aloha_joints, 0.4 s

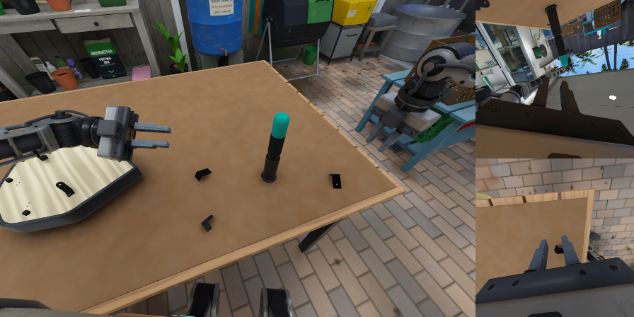R joints 105 54 -119 83 -78 74 83, 496 -349 120, 0 1 -100, -85 -53 -1, 28. L joints 58 72 -81 98 -6 62 40, 402 188 196, 3 -100 -6, 87 0 50, 23. Torso joints 368. Base. Head 4 50. Camera 117 5 477, 64 4 -77, 7 -100 0
[1.019, 1.264, -1.407, 1.708, -0.099, 1.080, 0.696, 0.21, 1.836, 0.942, -2.082, 1.449, -1.366, 1.292, 1.445, 0.25, 0.368, 0.000, 0.000, 0.000, 0.069, 0.873]

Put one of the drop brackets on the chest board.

[1.019, 1.265, -1.407, 1.708, -0.099, 1.079, 0.696, 0.21, 1.803, 0.941, -2.056, 1.615, -1.437, 1.266, 1.073, 0.32, 0.368, 0.000, 0.000, 0.000, 0.067, 0.873]
